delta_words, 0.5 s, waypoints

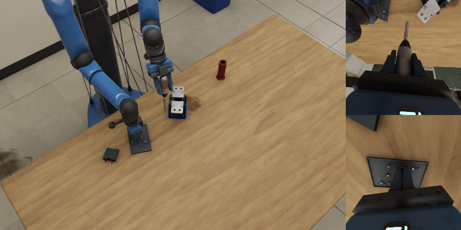R -187 1343 844, 1 100 1, -47 0 88, 7. L -39 1068 895, 20 88 -43, 91 0 41, 39. Base. Camera 1359, -1 81 58, 100 1 0

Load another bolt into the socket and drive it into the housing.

R right 0 tipaway 0 close 7 L up 1 close 38
